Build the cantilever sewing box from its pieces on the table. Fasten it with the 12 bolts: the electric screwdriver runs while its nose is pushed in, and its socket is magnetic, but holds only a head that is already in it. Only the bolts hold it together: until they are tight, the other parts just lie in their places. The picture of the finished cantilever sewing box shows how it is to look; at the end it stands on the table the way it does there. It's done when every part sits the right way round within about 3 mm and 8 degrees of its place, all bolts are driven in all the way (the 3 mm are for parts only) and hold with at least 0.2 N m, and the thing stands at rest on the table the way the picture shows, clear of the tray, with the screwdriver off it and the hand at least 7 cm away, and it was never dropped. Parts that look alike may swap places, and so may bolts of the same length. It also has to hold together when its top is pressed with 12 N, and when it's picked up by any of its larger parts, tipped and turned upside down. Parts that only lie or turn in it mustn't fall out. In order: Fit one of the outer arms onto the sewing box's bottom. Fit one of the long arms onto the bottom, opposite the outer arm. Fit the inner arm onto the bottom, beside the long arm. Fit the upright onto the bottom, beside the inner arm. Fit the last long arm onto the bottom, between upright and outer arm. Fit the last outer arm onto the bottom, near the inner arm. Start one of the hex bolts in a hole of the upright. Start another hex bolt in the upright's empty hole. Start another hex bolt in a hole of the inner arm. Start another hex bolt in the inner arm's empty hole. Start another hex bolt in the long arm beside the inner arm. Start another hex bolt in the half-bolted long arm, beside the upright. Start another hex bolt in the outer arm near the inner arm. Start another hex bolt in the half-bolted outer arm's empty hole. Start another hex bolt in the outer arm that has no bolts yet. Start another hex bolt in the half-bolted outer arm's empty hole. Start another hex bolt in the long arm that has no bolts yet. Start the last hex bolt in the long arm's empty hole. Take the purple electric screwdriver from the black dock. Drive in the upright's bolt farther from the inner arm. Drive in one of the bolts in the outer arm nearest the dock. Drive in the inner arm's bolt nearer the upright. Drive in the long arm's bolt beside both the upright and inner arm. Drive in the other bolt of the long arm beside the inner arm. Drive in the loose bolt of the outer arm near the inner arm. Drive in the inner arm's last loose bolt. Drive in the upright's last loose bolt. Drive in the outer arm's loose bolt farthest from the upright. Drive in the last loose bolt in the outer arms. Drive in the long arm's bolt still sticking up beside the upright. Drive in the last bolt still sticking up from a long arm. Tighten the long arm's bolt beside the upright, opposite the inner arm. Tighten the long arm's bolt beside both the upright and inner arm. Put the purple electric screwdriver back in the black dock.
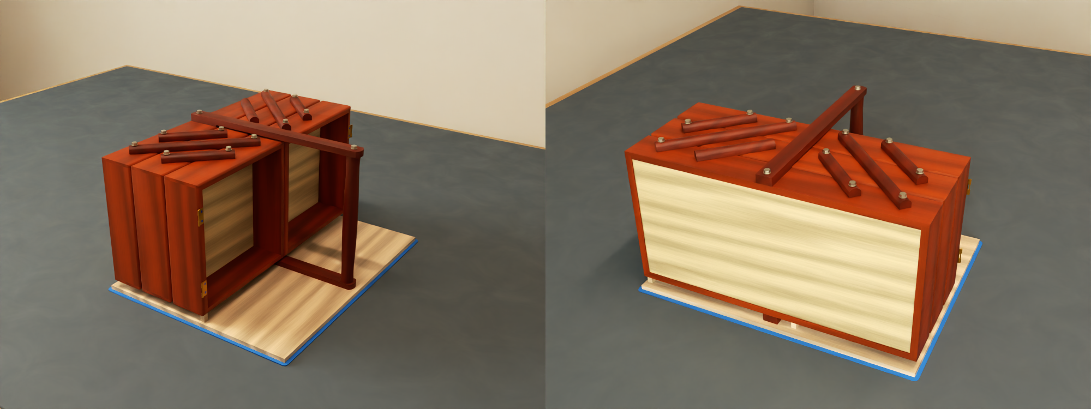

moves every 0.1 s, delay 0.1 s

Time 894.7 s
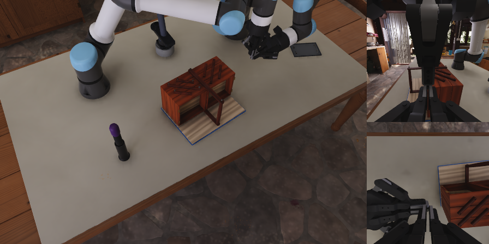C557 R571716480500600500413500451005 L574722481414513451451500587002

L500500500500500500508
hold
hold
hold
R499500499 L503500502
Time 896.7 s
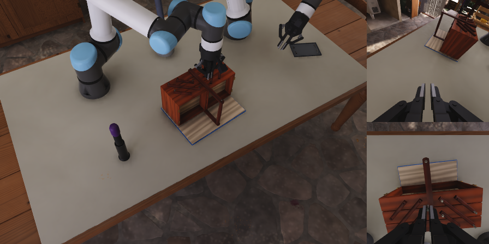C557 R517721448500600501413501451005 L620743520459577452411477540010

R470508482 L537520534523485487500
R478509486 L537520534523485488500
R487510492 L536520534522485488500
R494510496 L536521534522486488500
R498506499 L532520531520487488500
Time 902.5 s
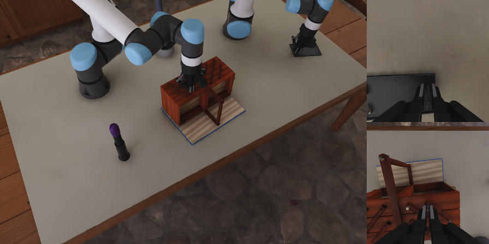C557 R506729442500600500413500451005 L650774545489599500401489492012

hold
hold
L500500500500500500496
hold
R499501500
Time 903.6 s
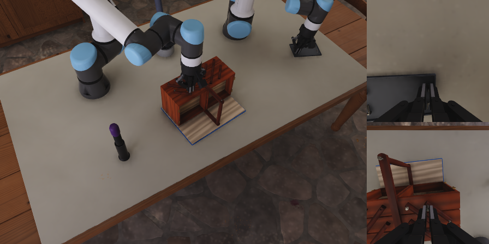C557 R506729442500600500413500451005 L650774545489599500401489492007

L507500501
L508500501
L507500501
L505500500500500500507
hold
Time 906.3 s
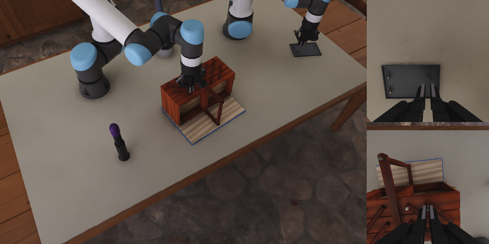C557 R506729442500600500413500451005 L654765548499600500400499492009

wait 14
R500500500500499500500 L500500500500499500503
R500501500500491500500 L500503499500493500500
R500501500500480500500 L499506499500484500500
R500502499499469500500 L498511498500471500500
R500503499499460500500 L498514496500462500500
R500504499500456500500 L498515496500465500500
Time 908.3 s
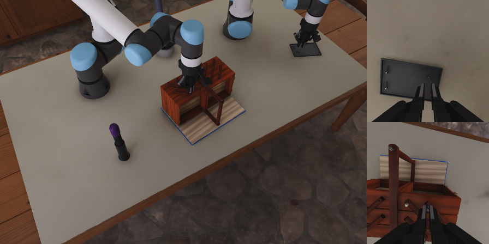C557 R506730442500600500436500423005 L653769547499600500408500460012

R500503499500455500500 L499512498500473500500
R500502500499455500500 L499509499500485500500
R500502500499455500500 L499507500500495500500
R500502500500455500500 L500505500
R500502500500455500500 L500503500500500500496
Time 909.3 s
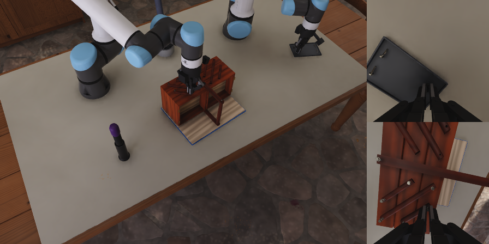C557 R507731442500600500584500446005 L653775546500600500427500432006

R500502500499455500500 L503501501
R500502500499455500500 L503500501
R500502500499455500500 L502501500500500500507
R500502500500455500500 L501501500
R500502500500459500500
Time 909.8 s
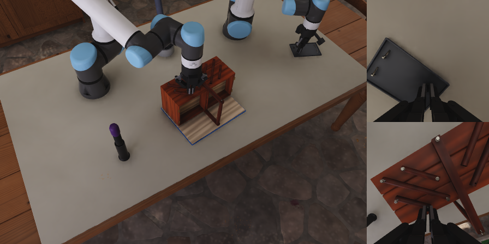C557 R507731442500600500596500528005 L654775547499600500427500432015

R500502500500474500500
R500502500500494500500
R500502500500519500500 L500499500
R499502500500538500500 L500497500500500500496
R499502500500546500500 L500493501
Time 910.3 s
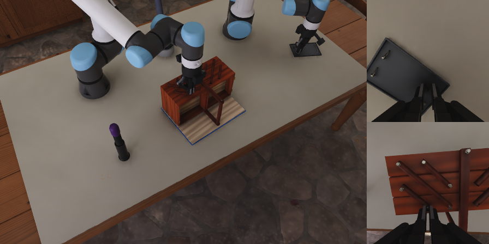C557 R507731442500600500595500532005 L654774547500600500427500432009

R499502500500548500500 L499489502
R499502500501548500500 L497485503
R499502500501548500500 L496482504
R500502500501548501500 L497484503
R500502500500548501500 L498489502
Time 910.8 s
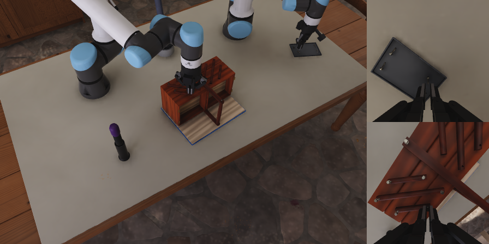C557 R507731442500600500589500455005 L653767548500600500426500432009

R499502500500548500500 L499495501
R499502500500548500500
R499502500501547500500
R500502500501548500500
R500502500501548500500
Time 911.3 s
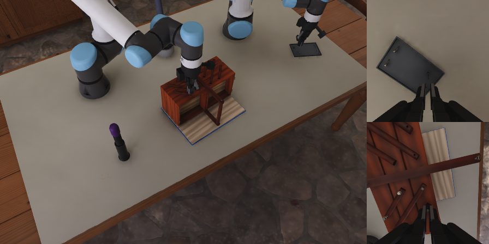C557 R506731442500600500514500401005 L652765548500600500427500432009

R500502500501548501500
R500502500501548500500
R500502501500548500500
R500502501500548500500
R500502500501547500500
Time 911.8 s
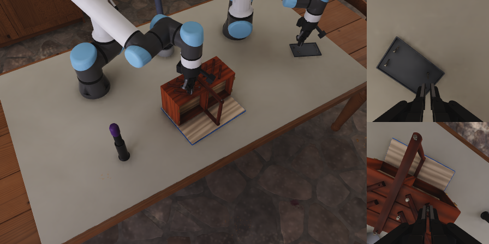C557 R506731442500600499433499426005 L652765548500600500427500432009

R500502500501548500500
R500502500501549500500
R500502500500548500500
R500502500500548500500
R500502500501547500500
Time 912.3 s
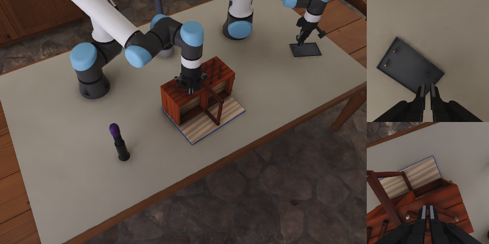C557 R506731442500600500400500496005 L652765548500600500427500432009

R500502500501547500500
R500502500500548500500
R500502500500549500500
R500502500501548500500
R500502499501548500500
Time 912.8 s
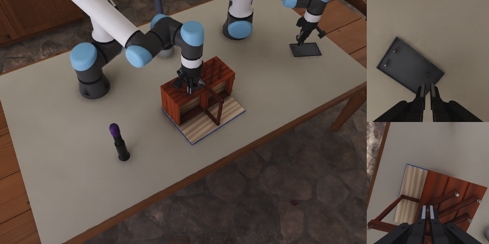C557 R507731442500600500433500574005 L652765548500600500427500432009

R500502499500548500500
R500502500500548500500
R500502500500548500500
R500502500501546500500
R500502500501537500500
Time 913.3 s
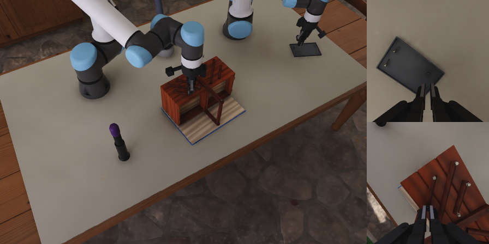C557 R507731442500600500522500598005 L652765548500600500427500432009

R500502500500528500500
R500501500500515500500
R500500500500506500500
R500499500
R500498500
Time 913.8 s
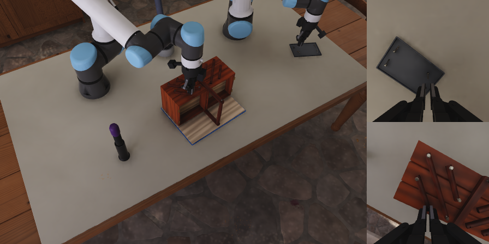C557 R507731442500600500546500589005 L652765548500600500427500432009

hold
hold
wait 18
L500501501
R500501500 L500503500
R500501500500500500514 L500507500
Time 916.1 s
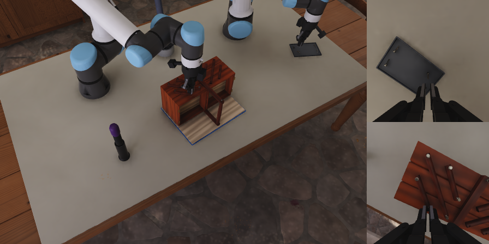C557 R507731442500600500546500589005 L652766548500600500427500432009

R500501500500500500505 L500513500
R500501500 L500516500
L500515500
R500500500500499500500 L499513500
R500500500500495500500 L500510500
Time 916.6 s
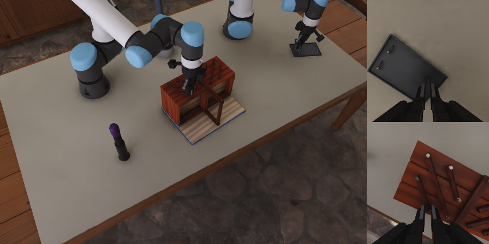C557 R507731442500600500546500589011 L652773548499600500427500432009

R500500500500486500500 L501506499
R500500500500472500500 L500503500
R500500500500461500500 L500502500
R500500500499456500500 L500501500
R499500500499455500500 L500500500500500500503
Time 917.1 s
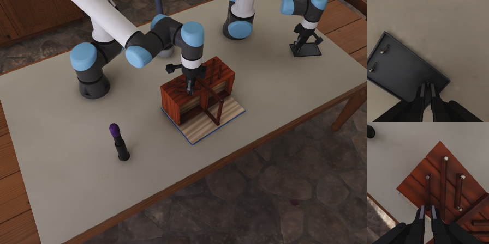C557 R507731442500600500493500600011 L652775548499600500427500432009

R499500501500454500500 L500500500500500500503
R500500500500454500500 L500500500500500500489
R500500500499455500500
R500500500499455500500
R500500500500454500500
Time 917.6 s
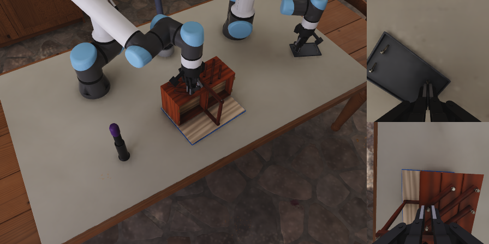C557 R506731442500600500425500566011 L652775548500600500427500432002

R500500500500455500500
R500501501500458500500
R500501501499467500503
R500500500500480500500
R500499500500492500486
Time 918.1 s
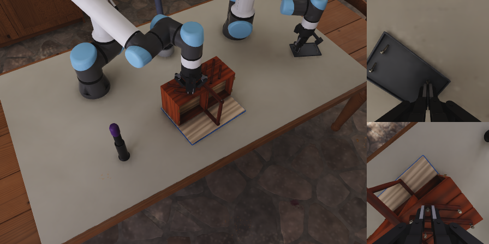C557 R507732442500600500400500498014 L652775548500600500427500432002

hold
hold
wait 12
R500501500
R500501500500501500500
R500501500500509500500
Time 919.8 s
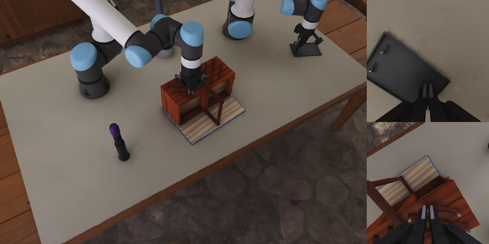C557 R507731442500600500400500497005 L652775548500600500427500432002

R501502500500520500500
R501502500500532500500
R501502500501542500500
R501502500501546500500
R501502500501547500500
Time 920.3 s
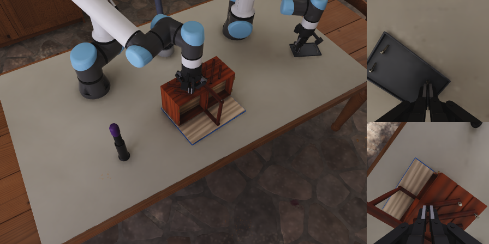C557 R507731442499600500412500548005 L652775548500600500427500432002

R500502499500547500500
R500502499500547499500
R500502499500547500500
R500502499500547500500
R500501499500546500500
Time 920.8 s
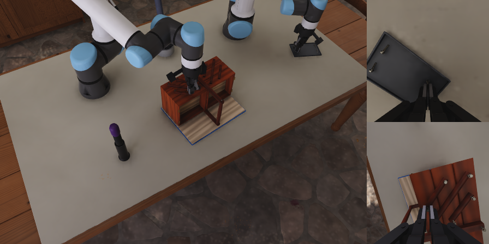C557 R507731442499600500489500599005 L652775548500600500427500432002

R500501499500545500500
R500501499500537500500
R500501499500527500500
R500500500500515500500
hold
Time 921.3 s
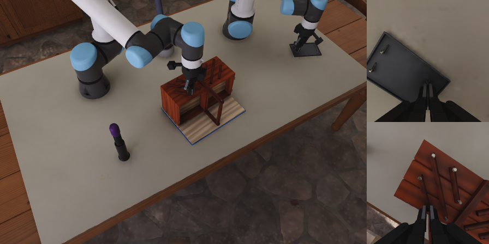C557 R507731442500600500546500589005 L652775548500600500427500432002

R500499500
R500498500
hold
hold
hold
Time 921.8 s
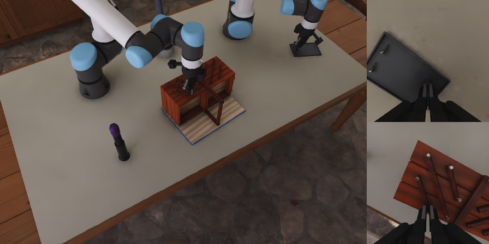C557 R507731442500600500546500589005 L652775548500600500427500432002

hold
hold
hold
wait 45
R500498500500501500514
R500498500500501500507
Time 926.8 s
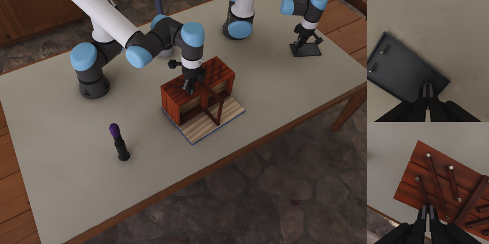C557 R507731442500600500547500588014 L652775548500600500427500432002

R500499500500500500500
R500499500 L500498500
R500497500 L500495500
R500493500500499500500 L499490499
R502489501500497500500 L497484498499501500500
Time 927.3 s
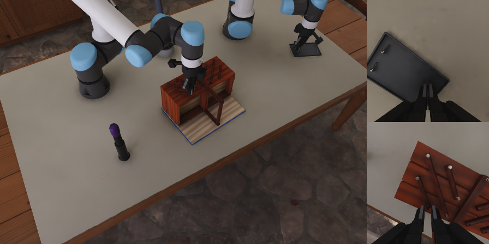C557 R507729442500600500546500589013 L652773548500600500427500432002

R507486504500492500500 L493479494496504501500
R514485508500485500500 L487475488492507502500
R522486514500476501500 L479475480487512502500
R529487518500467500500 L471476473482516503500
R535489522500459500500 L466478468479519504500
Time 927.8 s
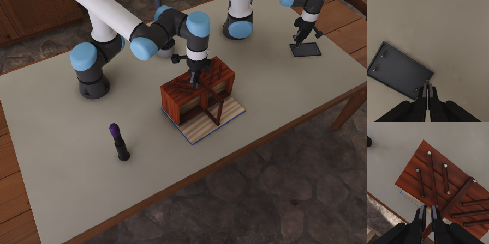C557 R514722446499600500519500598013 L645762542497599486418490444002

R538491524500456500500 L463479466477520505500
R540492525500454500500 L461479465476521505500
R541491524500454499500 L461479465476521505500
R541491524500454499500 L461479465476521505500
R542491525500453500500 L461478465475522505500
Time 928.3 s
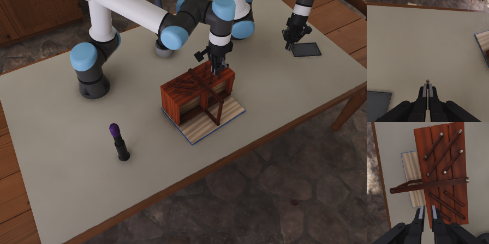C557 R535717459499600499440500580013 L625751523479585452406469486002

R541491525500453500500 L460477466475522505500
R540492524501454499500 L460478466475522505500
R540491524501454499500 L461478466475521505500
R540492523500454500500 L460478466475522506500
R537494522500457500500 L460478467476522505500
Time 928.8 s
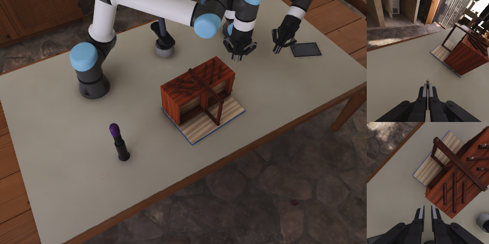C557 R558712472499600500400499505013 L603739505451557435413468537002

R531498518500464499500 L461479468476521505500
R524501514501472499500 L461479468476521505500
R516504509501481500500 L462480468476520505500
R510505504500490500500 L466482472479518505500
R504505502500496499500 L472485477482516504500
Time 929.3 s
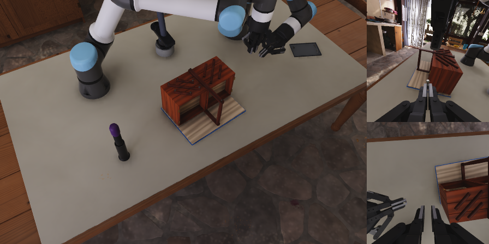C557 R572712480499600500413499451013 L580726487421524444440489579002

L480489484487511504500
L487493490491507503500
R500500500 L493497494495504502500
L497499497498502501500
hold
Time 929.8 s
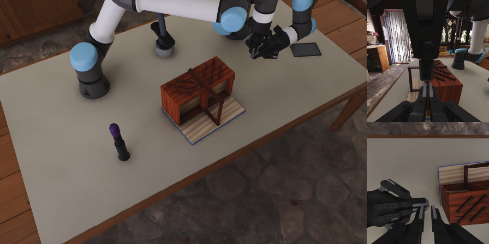C557 R572713480500600500413500451013 L574722481414513451451499587002

hold
hold
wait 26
R499501500
R499502500
R499503500
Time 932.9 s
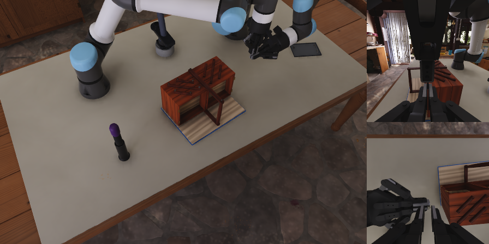C557 R571714480500600500413500451013 L574722481414513451451499587002

R498505500
R498505500
R499504500
R500503500
hold
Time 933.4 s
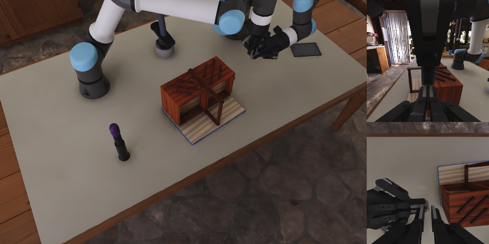C557 R571716480500600500413500451013 L574722481414513451451499587002

R500501500
R500501500500500500487
hold
R500500500
hold
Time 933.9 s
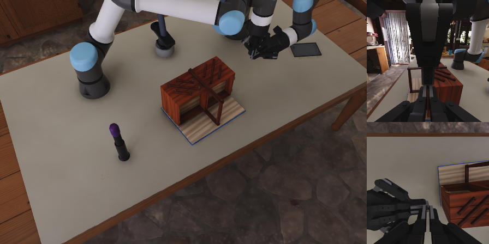C557 R571716480500600500413500451005 L573722481414513451451499587002

hold
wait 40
L500500500500500500514
L500500500500500500508
hold
hold
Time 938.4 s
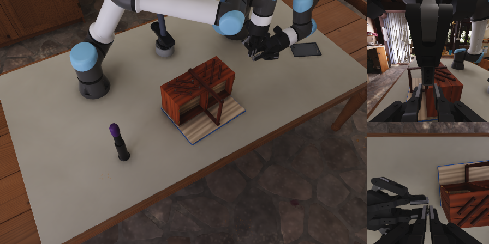C557 R571716480500600500413500451005 L573722481414513451451499587014

L501500501
R499499499 L504500502
R497499498 L507499504
R492500495 L512499507501500500500
R485502492 L518500512503498499496
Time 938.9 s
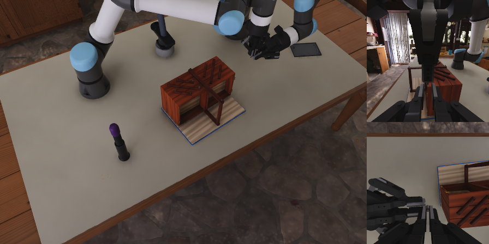C557 R569716479500600500413500451005 L577722483414513451451499587014

R476503488 L525503519506496497500
R469504485 L530508525509494494500
R462507483 L532513530514491492500
R458509481 L533517533518488491500
R459510481 L535519535520487490500
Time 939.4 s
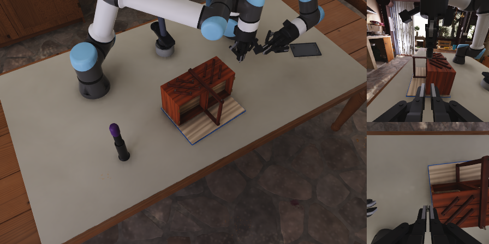C557 R554719472500600500413501451005 L591726495422529445440490579010

R464511482 L535521537521487489500
R473511486 L535521538522486488500
R481512491 L535521539522486487500
R489511495 L535521538522486488500
R495509498 L536521537522486488500
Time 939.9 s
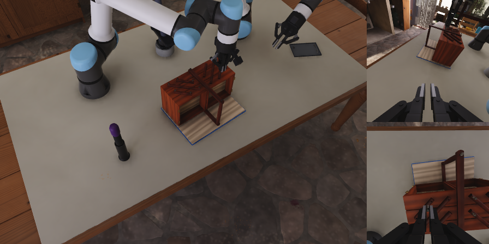C557 R538725464500600500413500451005 L612739518448567446417478551010

R499506500 L536521537522486488500
R500503500 L537520539522486488500
R500501500 L535520539522486488500
L535520539522486488500
L535520539522486488500
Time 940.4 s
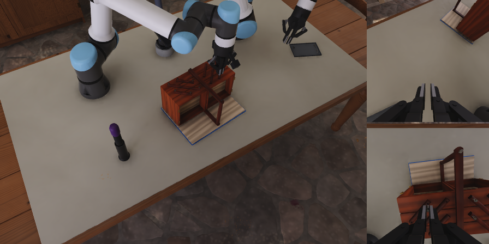C557 R537727464500600500413500451005 L631750538476591467404482520010

L534520539522486488500
L532520536520487488500
L528519530518489490500
L521517523514491492500
L514514516510494494500
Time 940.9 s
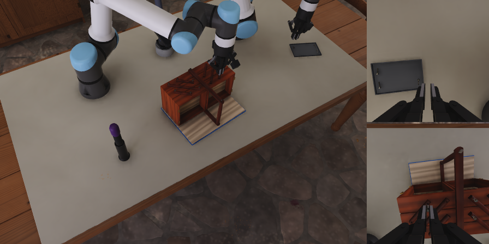C557 R537727464500600500413500451005 L646759555495600494400495496010

L507510508505497496500
L503506502
L501503500501500499500
hold
hold
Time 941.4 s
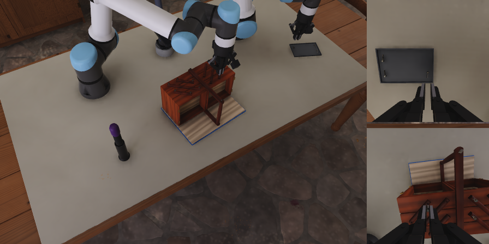C557 R538727464500600500413500451005 L649763558500600500400500492010

hold
hold
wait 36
L500500500500500500505
R500501500 L500504499500500501500
R500502500 L500509498500500503496
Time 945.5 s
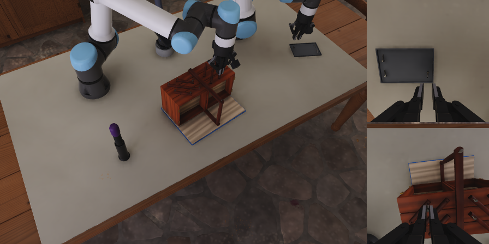C557 R538727464500600500413500451005 L649764558499600500400499492015

R500503500 L501516496500500505500
R500503500 L501520495499500506500
L501518496499500506500
R500502501 L502514497499500504500
L501510498
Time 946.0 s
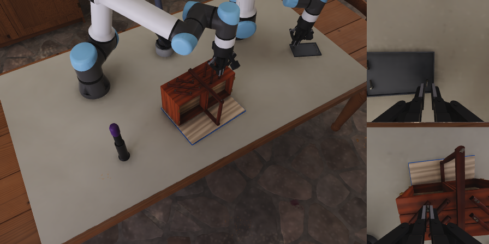C557 R538729464500600500413500451005 L650772556489599500401489492013

R500502500 L500506500
L500504500
R500501500 L500502500
hold
hold
L500500500500500500495
